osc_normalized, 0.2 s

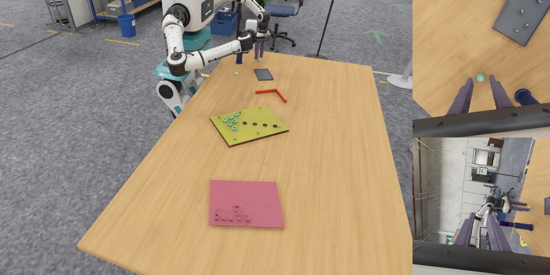R 430 -82 361, 0 100 0, 0 0 -100, 32. L 410 308 39, 0 0 -100, -50 -87 0, 40. Base. Camera 644 -1460 783, -25 72 -64, 94 33 0

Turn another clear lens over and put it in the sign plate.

[0.000, 0.000, 0.000, 0.000, 0.000, 0.000, 0.50, 0.001, 0.014, -0.072, 0.000, 0.000, 0.000, 0.52, 0.000, 0.000, 0.000]
